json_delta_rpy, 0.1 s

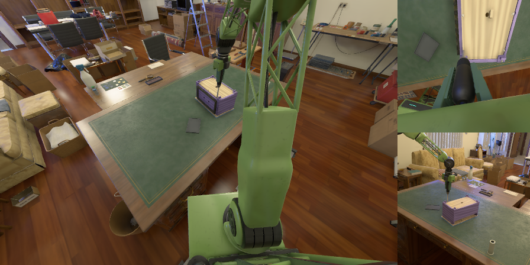R 825 -21 286, 1 0 -100, 67 -74 0, 30. Base. Head -5 50. Camera 16 188 737, 64 -6 -77, -9 -100 0

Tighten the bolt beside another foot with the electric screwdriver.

{"arm": {"grip": 0.19}}
